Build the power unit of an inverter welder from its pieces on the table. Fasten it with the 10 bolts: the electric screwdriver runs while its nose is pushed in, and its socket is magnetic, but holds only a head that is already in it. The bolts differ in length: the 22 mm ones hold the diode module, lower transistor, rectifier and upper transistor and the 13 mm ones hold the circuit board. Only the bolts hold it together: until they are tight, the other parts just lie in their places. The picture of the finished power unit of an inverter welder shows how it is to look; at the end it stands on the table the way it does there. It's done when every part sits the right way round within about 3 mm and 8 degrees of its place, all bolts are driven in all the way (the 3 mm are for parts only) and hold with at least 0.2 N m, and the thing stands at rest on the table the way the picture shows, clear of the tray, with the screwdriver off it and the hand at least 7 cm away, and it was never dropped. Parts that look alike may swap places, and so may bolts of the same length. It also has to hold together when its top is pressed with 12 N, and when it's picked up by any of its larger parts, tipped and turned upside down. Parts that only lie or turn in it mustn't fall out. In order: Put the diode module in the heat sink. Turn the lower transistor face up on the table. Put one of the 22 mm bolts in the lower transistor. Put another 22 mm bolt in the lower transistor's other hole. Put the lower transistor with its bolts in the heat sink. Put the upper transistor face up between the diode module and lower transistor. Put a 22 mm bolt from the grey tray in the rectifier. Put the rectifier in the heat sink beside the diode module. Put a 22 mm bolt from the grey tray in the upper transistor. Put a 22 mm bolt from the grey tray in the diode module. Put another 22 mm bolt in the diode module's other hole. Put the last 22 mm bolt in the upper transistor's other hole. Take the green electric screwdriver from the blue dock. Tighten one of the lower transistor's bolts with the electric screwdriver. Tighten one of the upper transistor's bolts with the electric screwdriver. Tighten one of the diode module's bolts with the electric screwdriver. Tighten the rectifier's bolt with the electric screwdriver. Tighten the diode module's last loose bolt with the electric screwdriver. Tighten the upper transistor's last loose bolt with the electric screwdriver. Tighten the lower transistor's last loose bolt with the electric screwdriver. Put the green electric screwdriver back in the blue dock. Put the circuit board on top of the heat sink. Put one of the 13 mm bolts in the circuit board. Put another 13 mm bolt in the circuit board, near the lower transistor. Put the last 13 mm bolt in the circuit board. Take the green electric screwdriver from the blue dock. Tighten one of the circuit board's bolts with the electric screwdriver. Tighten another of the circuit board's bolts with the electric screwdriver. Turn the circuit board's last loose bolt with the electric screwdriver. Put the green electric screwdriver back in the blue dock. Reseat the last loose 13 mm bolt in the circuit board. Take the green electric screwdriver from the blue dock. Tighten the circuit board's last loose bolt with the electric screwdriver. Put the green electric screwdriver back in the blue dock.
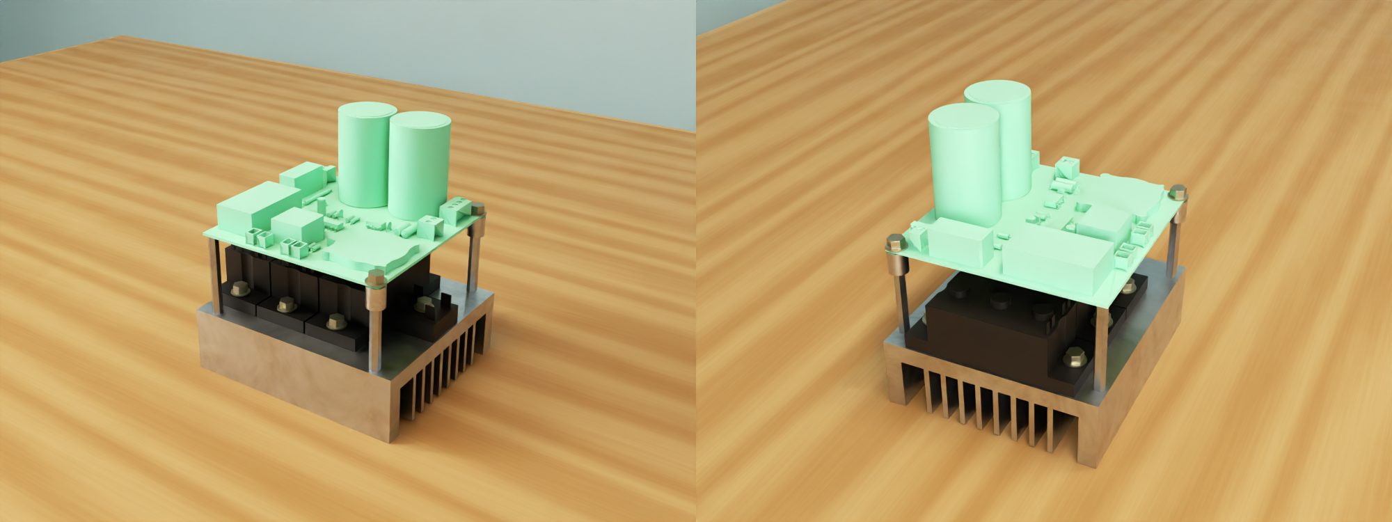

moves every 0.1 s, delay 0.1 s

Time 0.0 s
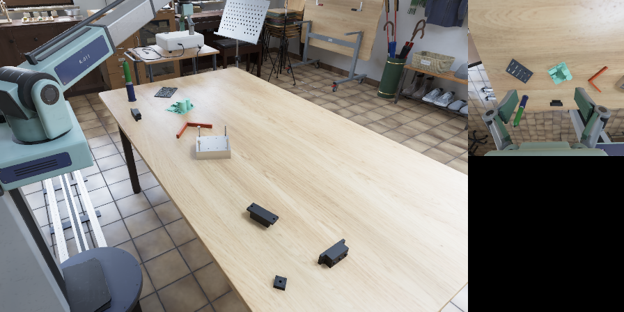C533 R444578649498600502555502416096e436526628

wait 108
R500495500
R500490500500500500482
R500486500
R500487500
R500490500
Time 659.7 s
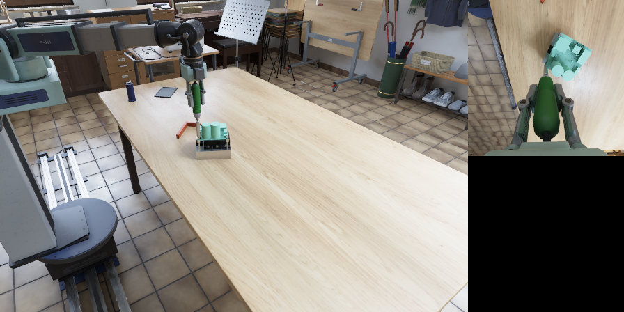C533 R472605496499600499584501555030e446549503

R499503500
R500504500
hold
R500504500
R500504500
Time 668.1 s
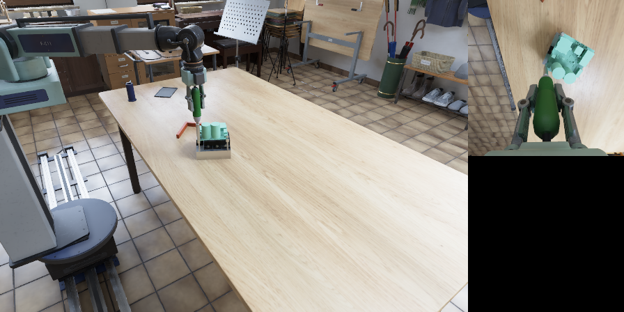C533 R472608496499600499584501555030e446552503

R503483498
R510479493
R522479489
R538488491
R552495497
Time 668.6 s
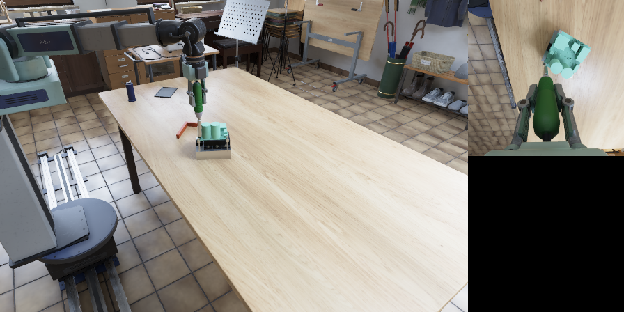C533 R475603494499600499584501555030e449547501

R558498505
R554499511
R541499515
R526499516
R512499512
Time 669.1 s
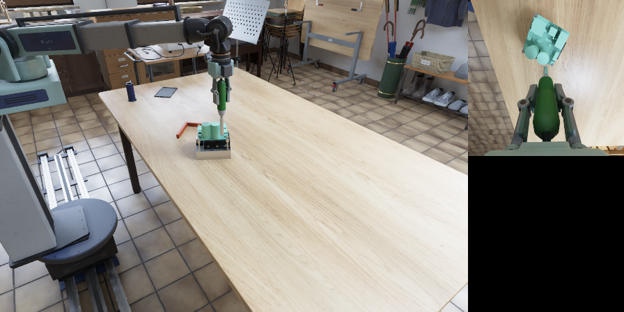C533 R496602495499600499584502555030e470546502

hold
hold
R500500500
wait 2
R500499500
hold
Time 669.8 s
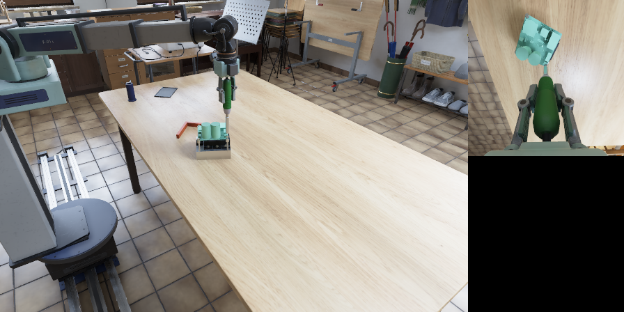C533 R499602498499600499584501555030e473546504

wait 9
R500500500
R500502499
R500504499
R500505499
R500506500
R499506500
R499505500
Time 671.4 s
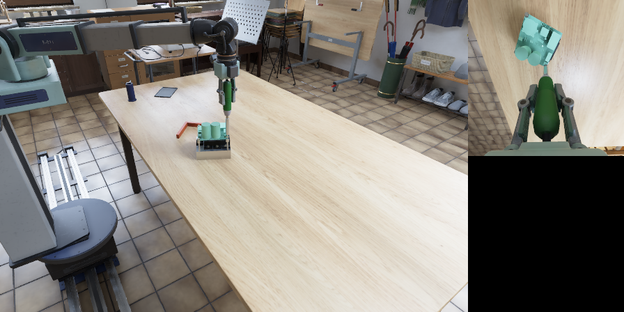C533 R500604498499600499584501555030e473548504

R500504500
R501503499
hold
R501501498
hold
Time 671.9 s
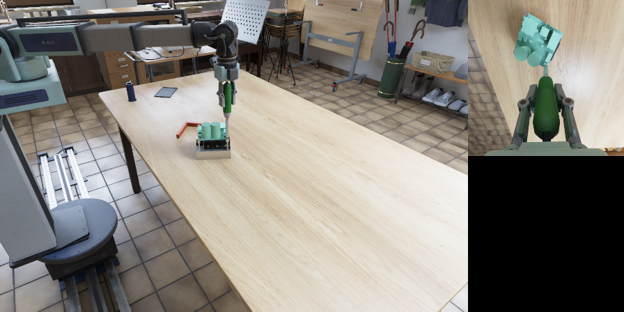C533 R499605498499600499584501555030e473549504

R502502499
R501503499
R501504499
R500505499
hold
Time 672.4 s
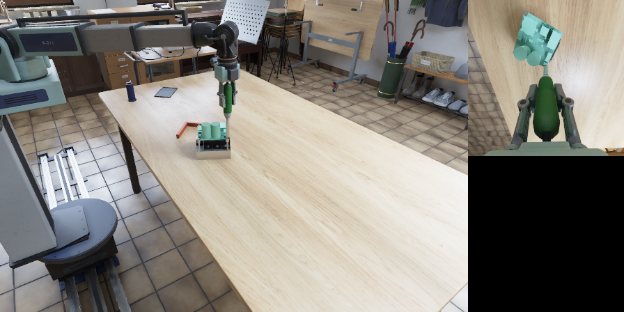C533 R500606498499600499584501555030e474550503

hold
hold
hold
R502503501
hold
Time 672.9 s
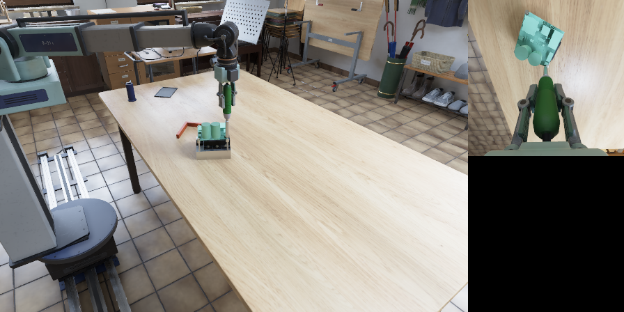C533 R499606497498600499584502555030e474550503

hold
hold
hold
hold
hold
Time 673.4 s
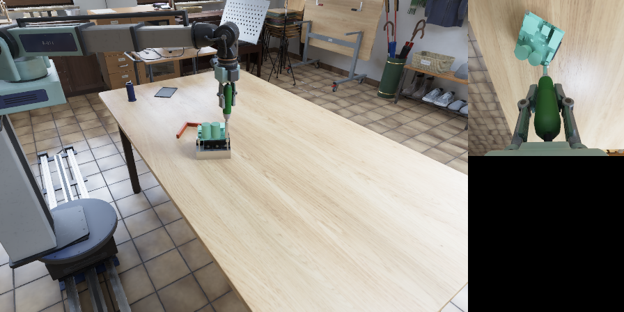C533 R500606497498600498584503555030e474550503

hold
hold
R501502502
R500503503
R500503504
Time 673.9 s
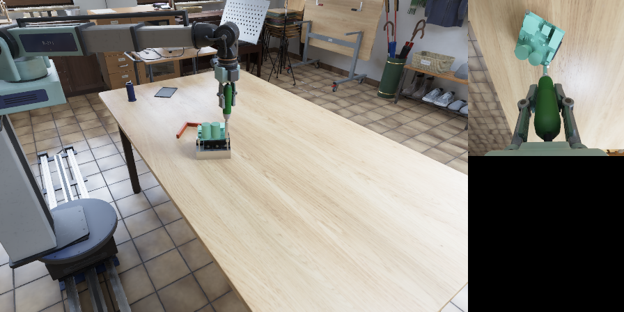C533 R499606497498600498584503555030e474550504

R500503504
hold
R501503503
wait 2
R502503503
R502504503
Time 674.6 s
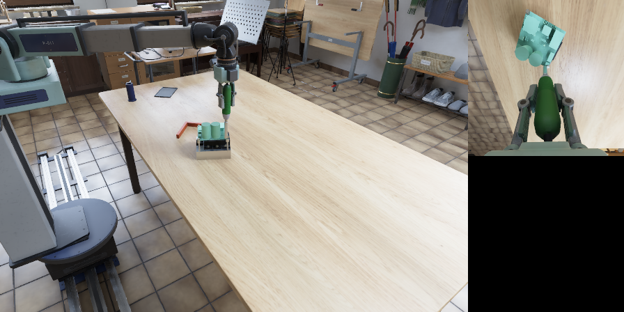C533 R499607498498600497584503555030e474551505

hold
hold
R502504503
hold
hold
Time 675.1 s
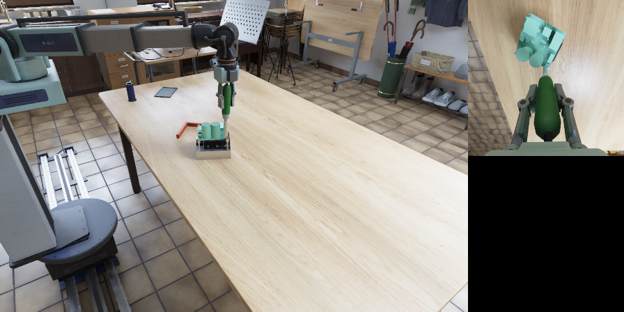C533 R499607498497600497584504555030e474551505

R503504501
R504505502
hold
hold
R502502501
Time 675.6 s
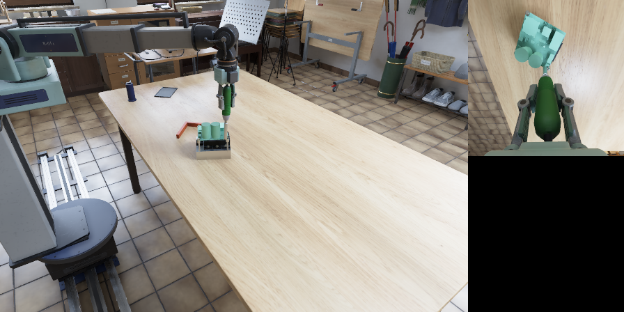C533 R499608498497600498584504555030e474552504

hold
R502503501
hold
hold
R502503502
hold
R502504502
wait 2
R502504501
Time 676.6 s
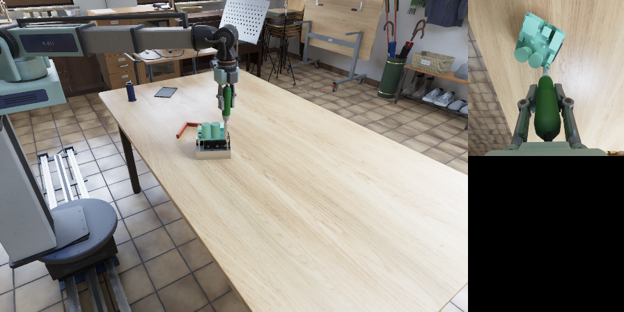C533 R499608498498600498584503555030e474552504

hold
hold
hold
hold
hold
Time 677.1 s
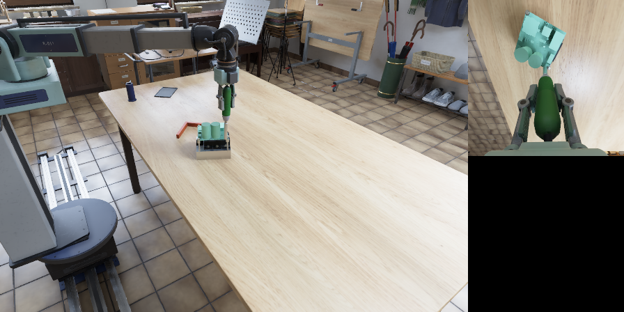C533 R499608498497600497584504555030e474552505

hold
hold
hold
hold
hold
